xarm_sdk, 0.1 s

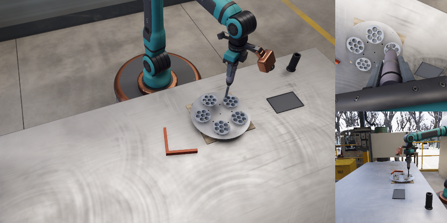R 489 342 210, 1 1 -100, -81 59 0, 33. Base. Camera 1384 87 1046, -63 -1 -78, -2 100 0
arm.set_servo_cartesian([489.3, 342.4, 210.1, -180.0, 1.0, -126.4])
arm.set_gripper_position(255)
base.move(0.0, 0.0, 0.0)

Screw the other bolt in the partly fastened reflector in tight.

arm.set_servo_cartesian([489.1, 342.4, 206.8, -179.8, 1.0, -126.4])
arm.set_gripper_position(5)
base.move(0.1, -0.1, 0.0)
